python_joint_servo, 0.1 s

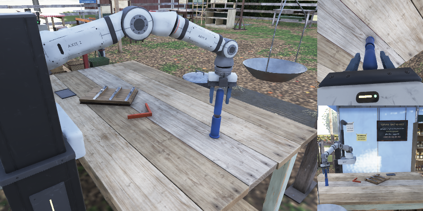R joints 107 68 44 0 68 -63, -157 -709 181, 0 0 -100, -70 -72 0, 56. Torso joints 585. Base. Camera -689 23 578, 72 -54 -44, -61 -80 0
arm.servo_j([1.866, 1.191, 0.763, 0.001, 1.186, -1.094])
arm.gripper.move(0.056)
torso.move(0.585)
base.move(0.000, 0.000, 0.000)

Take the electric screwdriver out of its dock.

arm.servo_j([1.866, 1.193, 0.769, 0.000, 1.178, -1.094])
